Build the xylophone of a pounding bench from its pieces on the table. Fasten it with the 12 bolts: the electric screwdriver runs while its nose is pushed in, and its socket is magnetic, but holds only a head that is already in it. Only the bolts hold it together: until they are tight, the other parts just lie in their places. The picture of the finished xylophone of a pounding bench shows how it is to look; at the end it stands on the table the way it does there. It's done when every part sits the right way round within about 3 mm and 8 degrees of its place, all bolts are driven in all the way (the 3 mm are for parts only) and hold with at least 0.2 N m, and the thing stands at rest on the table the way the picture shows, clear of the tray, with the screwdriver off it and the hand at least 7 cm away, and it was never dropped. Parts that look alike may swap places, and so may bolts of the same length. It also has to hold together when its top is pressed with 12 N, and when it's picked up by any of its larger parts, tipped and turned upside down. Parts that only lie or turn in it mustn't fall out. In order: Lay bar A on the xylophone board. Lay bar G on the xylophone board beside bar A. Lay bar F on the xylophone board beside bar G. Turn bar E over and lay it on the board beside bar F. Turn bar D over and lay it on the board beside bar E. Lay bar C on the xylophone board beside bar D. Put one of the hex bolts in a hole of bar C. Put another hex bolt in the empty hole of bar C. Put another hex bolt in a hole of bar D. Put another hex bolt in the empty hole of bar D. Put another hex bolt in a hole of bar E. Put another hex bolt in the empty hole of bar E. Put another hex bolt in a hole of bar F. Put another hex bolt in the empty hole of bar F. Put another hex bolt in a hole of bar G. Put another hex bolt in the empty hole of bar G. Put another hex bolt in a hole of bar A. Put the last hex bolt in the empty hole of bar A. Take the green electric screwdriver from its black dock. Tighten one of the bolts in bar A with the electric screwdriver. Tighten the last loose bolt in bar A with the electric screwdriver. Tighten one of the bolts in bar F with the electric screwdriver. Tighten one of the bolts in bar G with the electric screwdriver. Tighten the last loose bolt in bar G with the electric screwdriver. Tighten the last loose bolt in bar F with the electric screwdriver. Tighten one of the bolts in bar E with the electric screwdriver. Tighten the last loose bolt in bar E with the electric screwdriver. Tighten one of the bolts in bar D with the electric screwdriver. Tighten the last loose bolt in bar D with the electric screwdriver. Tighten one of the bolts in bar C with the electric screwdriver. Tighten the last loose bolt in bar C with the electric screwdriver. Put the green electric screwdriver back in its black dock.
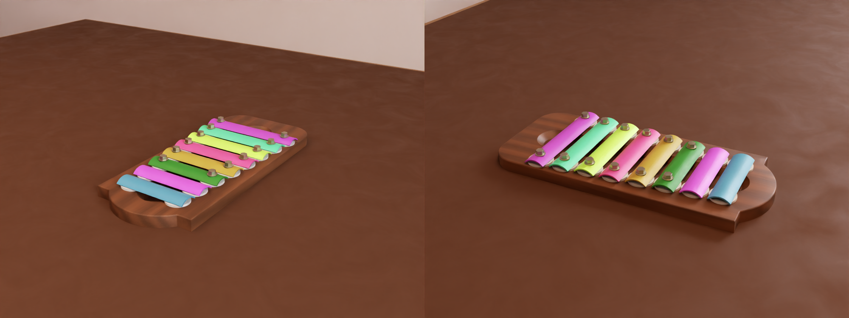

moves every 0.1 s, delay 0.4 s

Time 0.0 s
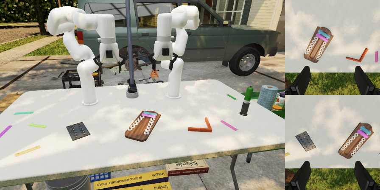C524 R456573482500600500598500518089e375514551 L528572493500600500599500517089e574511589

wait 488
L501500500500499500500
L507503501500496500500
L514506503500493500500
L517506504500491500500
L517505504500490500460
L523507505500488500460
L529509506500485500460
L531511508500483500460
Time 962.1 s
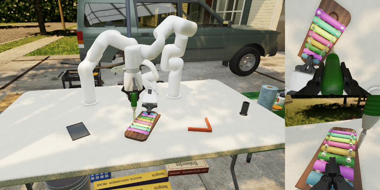C524 R509641493489534407401500512000e454533550 L487610477502600499401502483035e560515548

L513495495
L514498495
L510499496
L505499498
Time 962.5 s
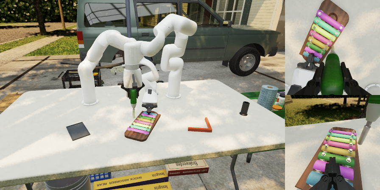C524 R509641493489534407401500512000e454533550 L486605477502600498401502483035e560515549

L502499499
hold
hold
hold
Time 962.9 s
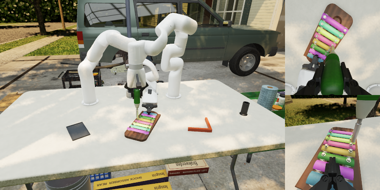C524 R509641493489534407401500512000e454533550 L491605475502600499401502483035e561514552

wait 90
L500501500
L500503500
L500505500
L500503500
L501502500
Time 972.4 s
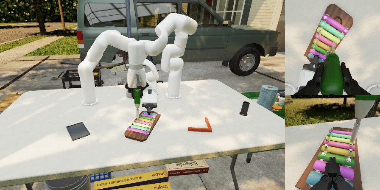C524 R509641493489534407401500512000e454533550 L492605475502600498401502483035e561514552

L501501501
L501502501
L500502501
L500502501
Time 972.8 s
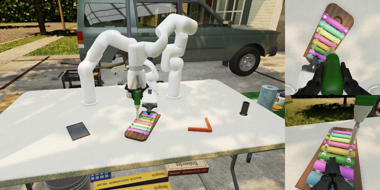C524 R509641493489534407401500512000e454533550 L492606475502600498401502483035e561514551

L501503501
hold
L501502500500500500500
L501501500
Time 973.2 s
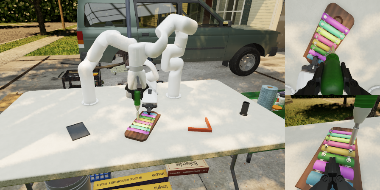C524 R509641493489534407401500512000e454533550 L492607475502600498401502483035e561514551

hold
hold
hold
hold
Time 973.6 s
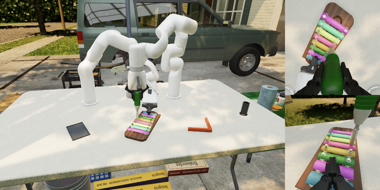C524 R509641493489534407401500512000e454533550 L492608475501600498401500483035e561514552

hold
hold
hold
hold
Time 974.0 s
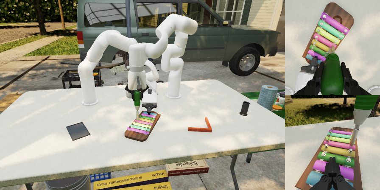C524 R509641493489534407401500512000e454533550 L492608475501600498401500483035e561514552

hold
L500503501
L500504501
L500504501
L500504501
L500504502
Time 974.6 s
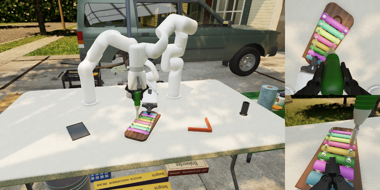C524 R509641493489534407401500512000e454533550 L492608475501600498401500483035e561514552

L500504502
hold
L501505501
hold
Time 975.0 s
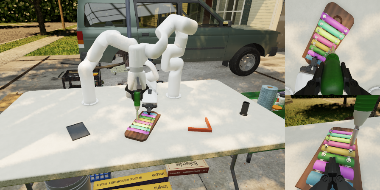C524 R509641493489534407401500512000e454533550 L491608476501600498401501483035e561514551

hold
L500504502
L500505502
hold
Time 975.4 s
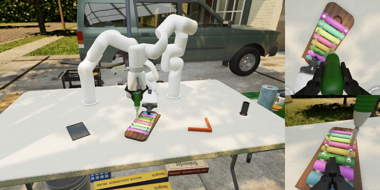C524 R509641493489534407401500512000e454533550 L491609476501600498401501483035e561514551

L501505501
hold
hold
L500505502
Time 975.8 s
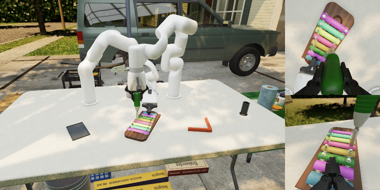C524 R509641493489534407401500512000e454533550 L491609476501600497401501483035e561514551

hold
hold
L501505502
hold
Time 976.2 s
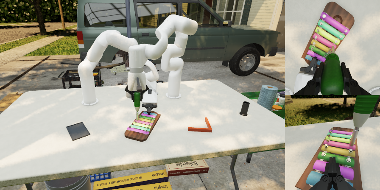C524 R509641493489534407401500512000e454533550 L491609476501600498401501483035e561514551

hold
L500505501
hold
hold
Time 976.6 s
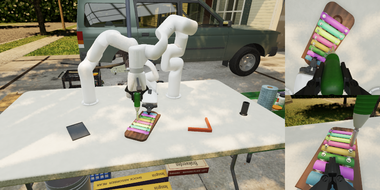C524 R509641493489534407401500512000e454533550 L491610476501600497401501483035e561514551

hold
hold
hold
hold
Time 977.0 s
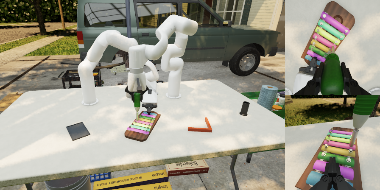C524 R509641493489534407401500512000e454533550 L491610475501600498402501482035e561514550

hold
hold
hold
hold
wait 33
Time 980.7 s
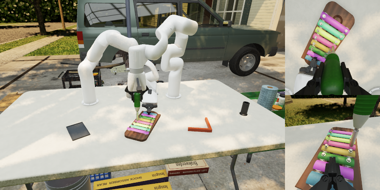C524 R509641493489534407401500512000e454533550 L491610475501600498401501483035e561514550

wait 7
L501503502
L501498502
L501493502
L500489502
L500484503
